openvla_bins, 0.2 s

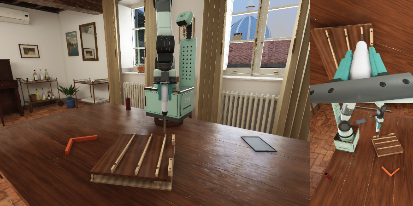R 45 -26 749, 1 96 27, 100 1 -6, 34. Camera 406, -1 -97 -24

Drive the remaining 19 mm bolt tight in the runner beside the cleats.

128 128 128 128 128 128 0
